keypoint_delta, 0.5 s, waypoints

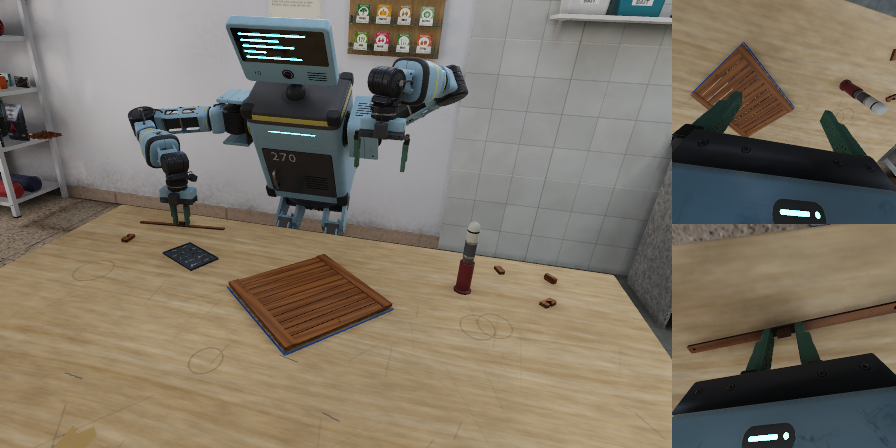R -507 627 1365, 0 100 0, 100 0 -10, 31. L 128 317 1096, 0 100 -1, 97 0 -23, 110. Base. Camera 646, 2 41 91, 100 -4 0

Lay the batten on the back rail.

R501495501521499496478499501
